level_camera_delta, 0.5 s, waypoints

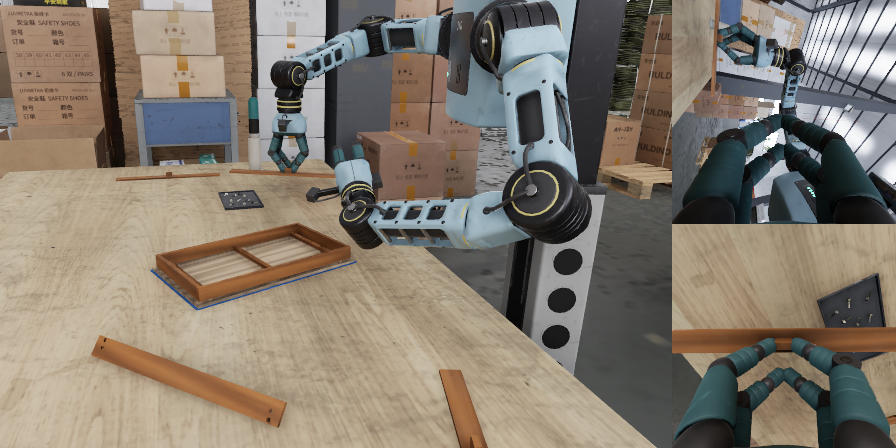R -111 313 1374, 0 100 0, -99 0 12, 12, tips 19 -14 131, 19 14 131, -19 5 130, -19 -5 130. L 26 223 1089, -12 -34 93, -16 -92 -36, 0, tips 19 2 130, 19 -7 131, -19 -5 130, -19 5 130. Base. Camera 411, 1 32 95, 100 -2 0

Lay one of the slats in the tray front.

R500500500500500500488t500514494i500477488m500481489r500519489 L500500500500500500500t500475483i500539468m500536469r500464470 B500500557
